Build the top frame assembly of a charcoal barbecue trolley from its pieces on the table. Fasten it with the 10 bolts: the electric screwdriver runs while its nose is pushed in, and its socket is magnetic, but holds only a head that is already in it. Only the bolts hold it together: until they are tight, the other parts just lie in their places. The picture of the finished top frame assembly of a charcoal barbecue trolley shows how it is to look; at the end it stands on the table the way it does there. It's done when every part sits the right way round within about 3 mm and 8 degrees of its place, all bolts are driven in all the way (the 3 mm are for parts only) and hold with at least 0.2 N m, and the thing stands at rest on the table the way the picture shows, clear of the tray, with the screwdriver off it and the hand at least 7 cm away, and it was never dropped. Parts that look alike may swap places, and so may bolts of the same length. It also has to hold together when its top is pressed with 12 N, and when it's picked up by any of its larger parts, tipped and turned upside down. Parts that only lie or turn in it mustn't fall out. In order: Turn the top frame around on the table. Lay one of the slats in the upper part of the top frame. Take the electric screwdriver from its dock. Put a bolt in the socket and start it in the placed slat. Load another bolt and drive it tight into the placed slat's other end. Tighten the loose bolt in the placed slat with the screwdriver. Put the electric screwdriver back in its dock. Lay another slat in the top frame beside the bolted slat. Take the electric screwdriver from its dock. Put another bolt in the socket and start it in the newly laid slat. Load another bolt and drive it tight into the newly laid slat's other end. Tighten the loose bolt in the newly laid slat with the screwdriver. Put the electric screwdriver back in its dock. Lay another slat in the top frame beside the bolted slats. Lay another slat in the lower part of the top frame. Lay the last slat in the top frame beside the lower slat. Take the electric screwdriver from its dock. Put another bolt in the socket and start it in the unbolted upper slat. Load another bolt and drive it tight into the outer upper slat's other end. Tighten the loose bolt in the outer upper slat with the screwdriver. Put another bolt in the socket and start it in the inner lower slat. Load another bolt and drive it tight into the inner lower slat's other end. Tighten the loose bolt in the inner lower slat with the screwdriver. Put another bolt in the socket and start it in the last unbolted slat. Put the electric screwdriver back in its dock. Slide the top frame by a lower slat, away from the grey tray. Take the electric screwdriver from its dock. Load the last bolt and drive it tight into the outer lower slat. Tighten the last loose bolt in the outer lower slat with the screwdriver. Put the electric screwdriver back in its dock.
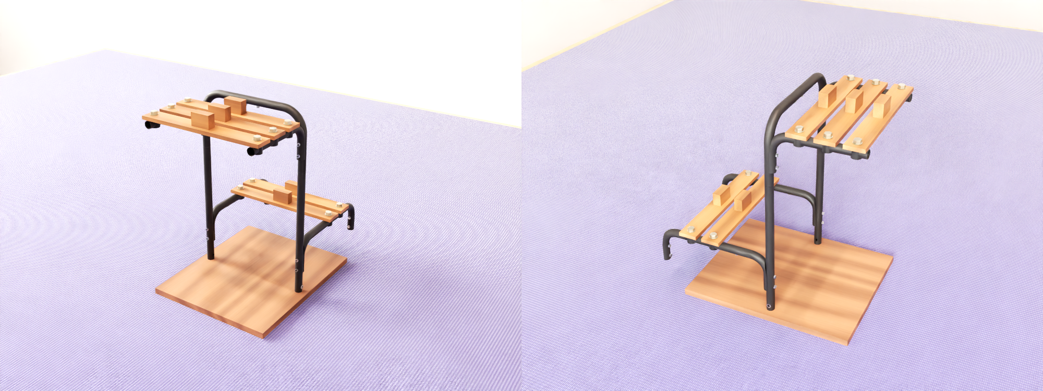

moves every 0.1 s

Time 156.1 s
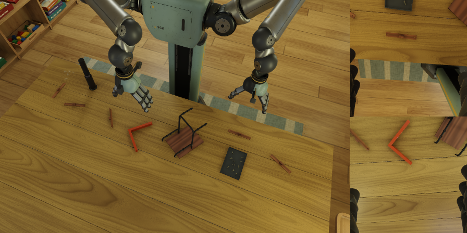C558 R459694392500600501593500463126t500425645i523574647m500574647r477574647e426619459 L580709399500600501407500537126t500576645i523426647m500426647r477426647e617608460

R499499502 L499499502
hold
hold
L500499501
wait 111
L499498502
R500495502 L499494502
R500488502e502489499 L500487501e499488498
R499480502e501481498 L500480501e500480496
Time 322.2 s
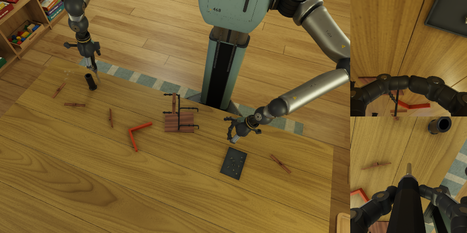C558 R405712456495600500493500600022t500479644i523577645m500518645r477578645e427629527 L567761387454588510480501402000t500508628i523419643m500494630r477419643e661659400

R536486467500502500500 L497492509502500509500
R538487467499502499500 L497491509502500509500r500499499
R540489469499502500500e505484470 L497492510502500509500
R541489472500502500500 L496492510501500510500e510502506
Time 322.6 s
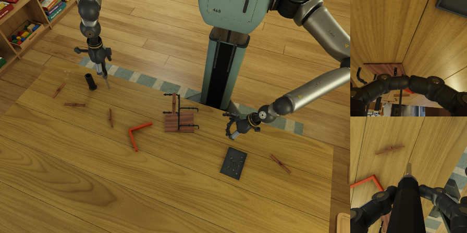C558 R421707442495600500497500600022t500479644i523577645m500518645r477578645e428622516 L565757391443581512480501402000t500508628i523417643m500494630r477417643e667660404

R542488477500503500500 L497492510502500510500m500502499
R544488481499503499500 L497492509502500509500r500499500
R545489484499502499500 L497493510502500509500i500501500m500503499r500500501
R546486484500502499500e511480475 L496493510502500509500i500502501r500502501
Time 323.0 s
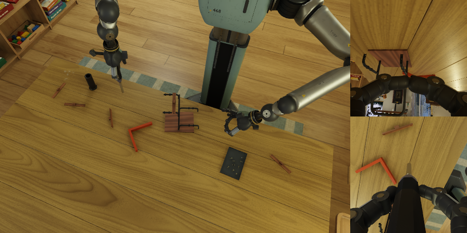C558 R440703434496600500500500600022t500479644i523577645m500518645r477578645e431617506 L563754395432572514480501402000t500508628i523417643m500494630r477416643e672661407

R547486485500502500500 L496492510502500509500i500502501
R547486485500503500500e514481473 L496492509501500509500t500497497i500502501
R546488485e516480473 L496492509501500509500r500501501
R546488486500502499500e519477473 L496492510502500509500
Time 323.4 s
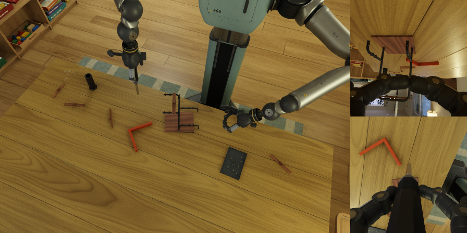C558 R461698427496600500504500600022t500479644i523577645m500518645r477578645e437608495 L560751399424562516480501402000t500508628i523419644m500494630r477419644e675662410

R546489486500503499500 L496491510502500509500
R545488486499503500500 L496492510502500509500r500501500
R545489487499502500500e520489472 L496492510502500509500i500501500
R545489487500502499500 L496492510502500509500
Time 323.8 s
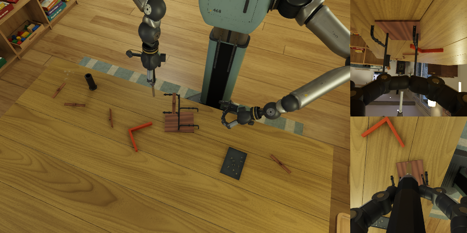C558 R480694421495600500508500600021t500479644i523577645m500518645r477578645e445601483 L558747402416551518480501402000t500508628i523420644m500494630r477420644e677664412

R546490489500503499500e524490472 L495492510502500509500
R546492492e528484476 L495493510501500509500
R546493497500502500500e529483479 L496493510501500509500
R547493501500503500500 L496492510502500509500
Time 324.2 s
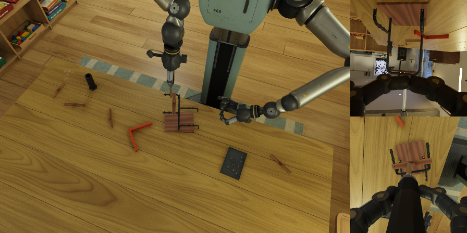C558 R500691418495600501512500599021t500479644i523577645m500518645r477578645e457595473 L556744406410539519480501402000t500508628i523420644m500495630r477420644e679667414

R548494504 L495492510502500509500
R548495505499502499500 L494492510502500509500
R548496505500503499500e526495481 L494493510502500509500
R548496505500503499500 L494492510502500509500
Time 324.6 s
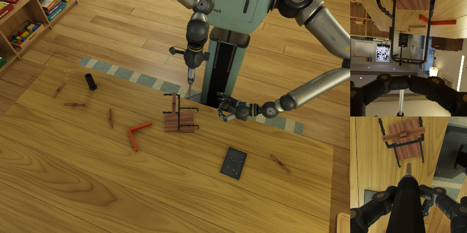C558 R521689419496600501516500599021t500479644i523577645m500518645r477578645e468593464 L553740410406526520480501402000t500508628i523420644m500495630r477420644e679670416

R548495505 L495492510501500509500
R549495505500502499500 L495492511501500509500
R544496505 L495492511502500509500
R538497505500502500500 L494492510502500509500
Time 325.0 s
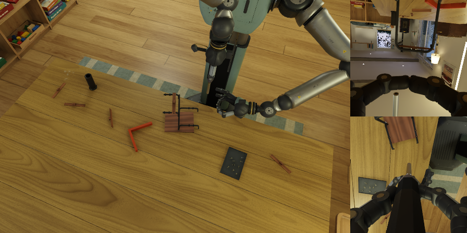C558 R542688421496600501519500598021t500479644i523577645m500518645r477578645e481592456 L551737414403513521479501402000t500508628i523420644m500495630r477420644e678674417

R527498504 L495493510502500508500
R518499502e515499494 L495493510501500508500
R508500501 L495494508501500507500
R503500501 L495496507501500505500
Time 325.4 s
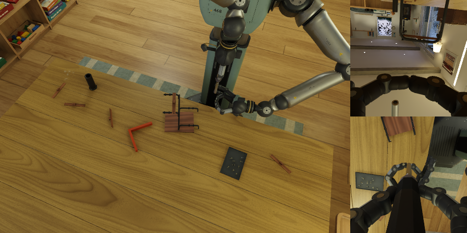C558 R549688421496600501520500598021t500479644i523577645m500518645r477578645e489592453 L549734417402502521479501402000t500508628i523420644m500495630r477420644e677678418

R500500501499501499500 L496497505501500503500
L497498503
L498498502
L498499501
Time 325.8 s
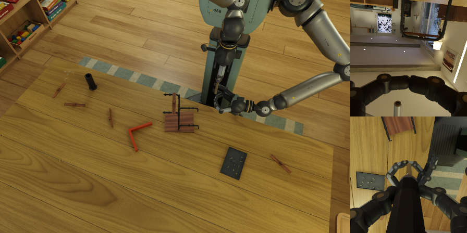C558 R549689421496600500520501598021t500479644i523577645m500518645r477578645e488592453 L548734418402500521479501402000t500508628i523420644m500495630r477420644e676679418

hold
hold
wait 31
R499499502500501500500
R499500502500505500500
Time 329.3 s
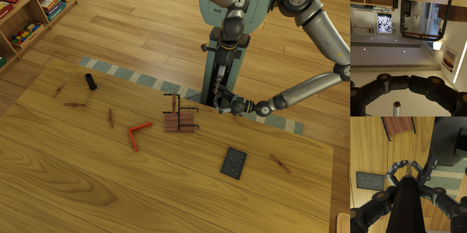C558 R549689421496600500521501598021t500479644i523577645m500518645r477578645e488592453 L548734418402500521479501402000t500508628i523420644m500495630r477420644e676679418

R499501502500508500500
R499501502500510500500
R500500501500509500500
R500499501
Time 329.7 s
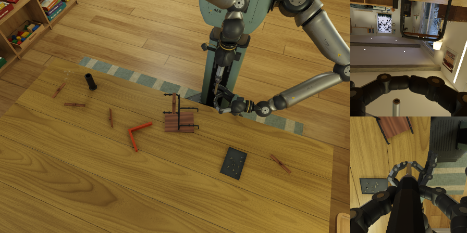C558 R549690421496600501533500594021t500479644i523577645m500518645r477578645e488594452 L548734418402500521479501402000t500508628i523420644m500495630r477420644e676679418

hold
hold
hold
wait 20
R499498502499501500500
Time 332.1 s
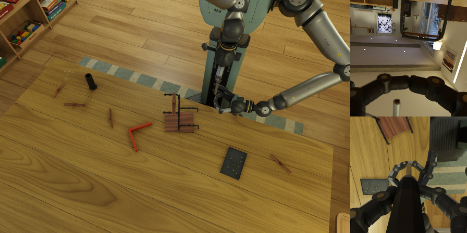C558 R549690421496600501534501594021t500479644i523577645m500518645r477578645e488594452 L548734418402500521479501402000t500508628i523420644m500495630r477420644e676679418

hold
R499498502500500500500
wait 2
R500499501
hold
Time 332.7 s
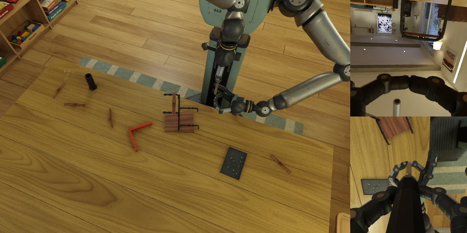C558 R549690421496600501535501594021t500479644i523577645m500518645r477578645e488594452 L548734418402500521479501402000t500508628i523420644m500495630r477420644e676679418

hold
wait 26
R499500501
R499504499500502500500
R498508496500504500500
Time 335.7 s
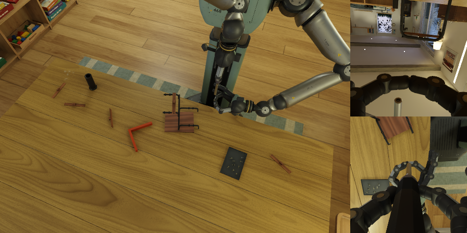C558 R549691420496600501536501593021t500479644i523577645m500518645r477578645e488594451 L548734418402500521479501402000t500508628i523420644m500495630r477420644e676679418

R498511494500505500500
R498511495499505500500
R499507498
R499503501
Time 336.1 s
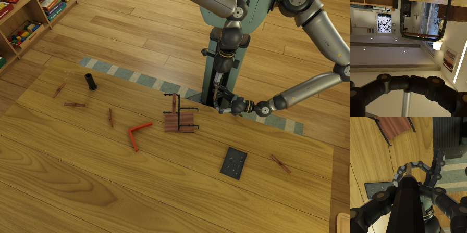C558 R548696418496600501541501591021t500479644i523577645m500518645r477578645e488598449 L548734418402500521479501402000t500508628i523420644m500495630r477420644e676679418

R499501502500501500500
R500501502
R500501501
R500501501
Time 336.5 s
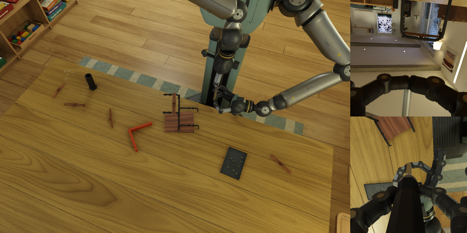C558 R548697418496600501542501591021t500479644i523577645m500518645r477578645e489598448 L548734418402500521479501402000t500508628i523420644m500495630r477420644e676679418

R499501501
R499501502
L499498502
hold
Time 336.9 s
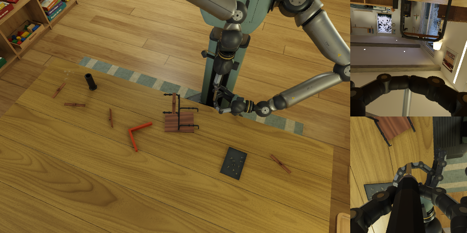C558 R548697418496600501542501591021t500479644i523577645m500518645r477578645e489599448 L548734418402500521479501402000t500509628i523420644m500495630r477420644e676679418

hold
hold
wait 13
R500500501
hold
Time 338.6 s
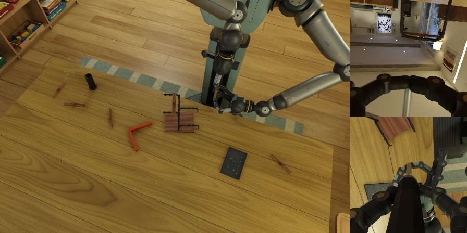C558 R548697418496600501542501591021t500479644i523577645m500518645r477578645e489599448 L548734418402500521479501402000t500509628i523420644m500494630r477420644e676679418

R500499502500498499500
R500498502500493499500
R500498502500490500500 Lt500498501m500505497
R500498501500493500500e503496502
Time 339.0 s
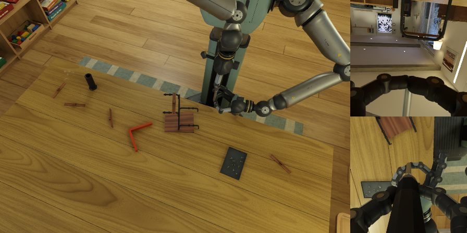C558 R548697418496600501534501594021t500479644i523577645m500518645r477578645e489598448 L548733418402500521479501402000t500507627i523420644m500494631r477420644e676679418

R499498501500499500500 Lt500498500
R499498501500507499500
R500499501500512499500 Li500499500
R500499501500514499500 Li500498499r500498499
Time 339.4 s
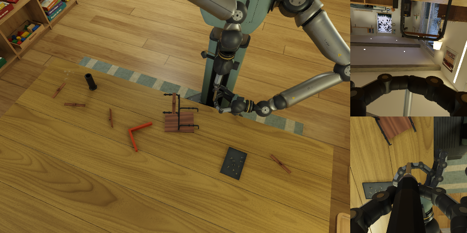C558 R548697417496600501541501591021t500479644i523577645m500518645r477578645e489598449 L548734418402500521479501402000t500507628i523420644m500495630r477420644e676679418

R500498502500512500500 Li500497499
R500498502500507500500 Lr500497499
R500499502500501499500
R500499502500493499500
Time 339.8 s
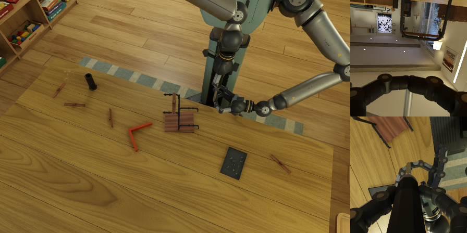C558 R549697417496600501551501586021t500479644i523577645m500518645r477578645e489599448 L548734418402500521479501402000t500507628i523417643m500495630r477417643e676679418

R499499502500489499500
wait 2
Li500499500
hold
R499498502500500500500
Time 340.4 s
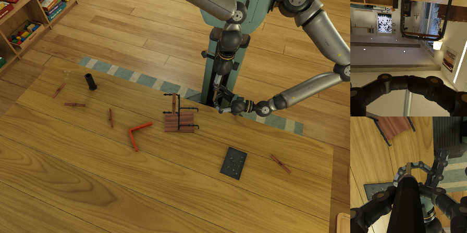C558 R548698418496600501542501591021t500479644i523577645m500518645r477578645e489599448 L548734418402500521479501402000t500507628i523416643m500495630r477416643e676679418

Li500499499
Li500498499
Li500499499
R500499501
hold
Li500501500
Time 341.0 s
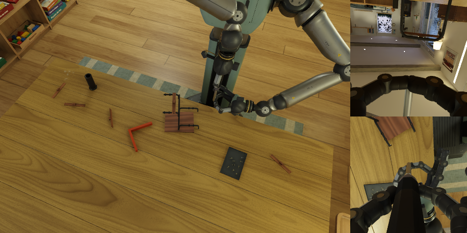C558 R548698417496600501542501591021t500479644i523577645m500518645r477578645e489599448 L548734418402500521479501402000t500507628i523415642m500495630r477416643e676679418

hold
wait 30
R499498502
R499496502
R499495502
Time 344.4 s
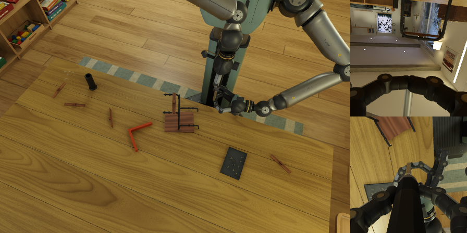C558 R548697417496600501542501591021t500479644i523577645m500518645r477578645e489599448 L548734418402500521479501402000t500507628i523416642m500495630r477416643e676679418

R499493502
R499490503
R500488504 Li500501501
R500486508 Li500502501r500501500
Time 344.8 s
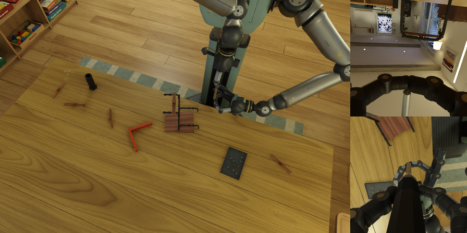C558 R548693418496600501542501591021t500479644i523577645m500518645r477578645e488597450 L548734418402500521479501402000t500507628i523416642m500495630r477417643e676679418

R501485510 Li500503502r500502501
R501487509 Lr500502501
R501492507 Li500502501r500502501
R500495504
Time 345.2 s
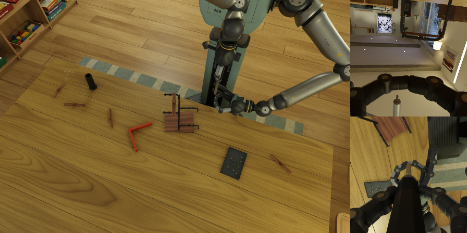C558 R549689421496600501542501591021t500479644i523577645m500518645r477578645e488594452 L548734418402500521479501402000t500507628i523419644m500495630r477419644e676679418

hold
Lr500501500
hold
R500499502
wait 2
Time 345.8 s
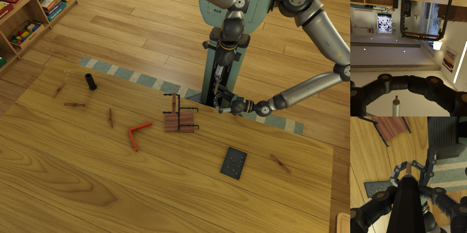C558 R549689421496600501542500591021t500479644i523577645m500518645r477578645e488594452 L548734418402500521479501402000t500507628i523420644m500495630r477420644e676679418

hold
hold
hold
hold
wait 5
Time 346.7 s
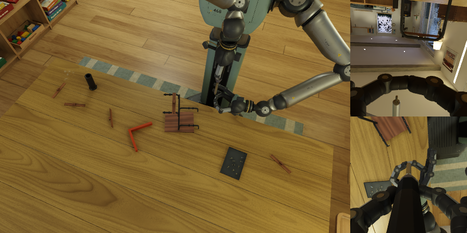C558 R549689421496600501542500591021t500479644i523577645m500518645r477578645e488594452 L548734418402500521479501402000t500507628i523420644m500495630r477420644e676679418

hold
hold
hold
hold
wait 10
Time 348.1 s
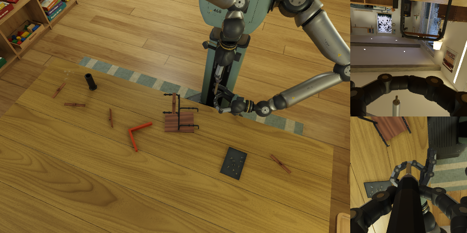C558 R549689421496600501542500591021t500479644i523577645m500518645r477578645e488594452 L548734418402500521479501402000t500507628i523420644m500495630r477420644e676679418

hold
hold
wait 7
R497498502 L500500500501500499500
R492498503 L501502498504500497500
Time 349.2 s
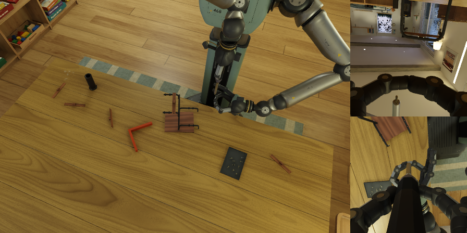C558 R549689421496600501542500591021t500479644i523577645m500518645r477578645e487594452 L548734418402500521479502402000t500507628i523420644m500495630r477420644e676679418

R483498503500499500500 L503504495508499493500
R473498502500498500500 L505506491512499489500
R464499499500495500500 L506508487517498485500i500499499r500499500
R460500493500492500500 L507510484521496482500
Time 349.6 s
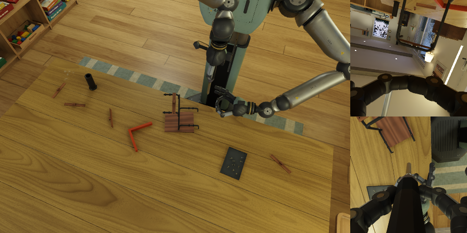C558 R538689421496600501539500592021t500479644i523577645m500518645r477578645e479594456 L550737414403511520483522404000t500507628i523420644m500495630r477420644e678676418

R457503488500490500500e477500514 L509511483523494481500
R456505484500488500500 L509512482522493480500i500500501
R456506482500486500500 L508512482522492480500i500499500r500499499
R457506482500486500500 L507512482522490481500t500501500i500491495m500501499r500491495
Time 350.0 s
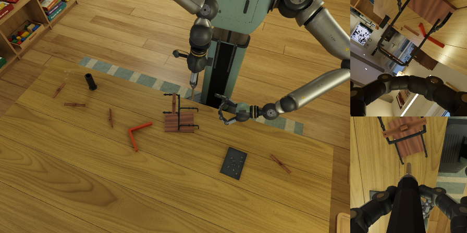C558 R520692414497600501522500598021t500479644i523577645m500518645r477578645e469596461 L554742406407532518503555417000t500507628i523418644m500495630r477419644e679672417

R460507483499487500500 L508512483521488481500t500503501i500486492m500497500r500484490
R464507486499489500500 L508511483520487481500t500504502i500487491m500495501r500482488e495491492
R472506490500491500500 L508511483520486481500t500503501i500488491r500487491
R482505494500494500500 L507511483520485482500t500503501i500491492r500493494
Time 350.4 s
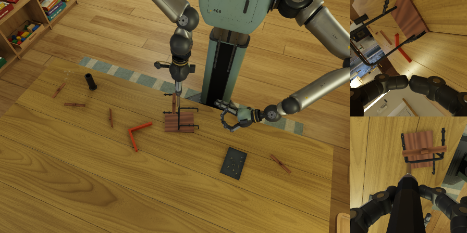C558 R504695407497600501505499600021t500479644i523577645m500518645r477578645e464598463 L558748397416552514536573442001t500510629i523404634m500492631r477400632e678668414

R491504498499497500500 L507511484518483483500
R496502501 L508511483517482482500t500501500m500499500r500498498
R499501502 L507511483516481483500t500501500m500499500r500496496
L507512483516480483500i500499500m500499500r500496496
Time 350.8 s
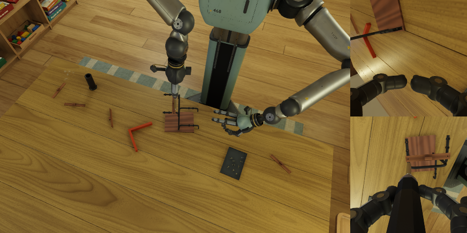C558 R502697406497600500502500600021t500479644i523577645m500518645r477578645e463599463 L562754389428569509566571476004t500512629i523398629m500490631r477400632e674667411

R500500501 L506512484514479483500
L507512482513478484500
L507512483512477485500t500501500m500499500
L508511483511476485500e479500487
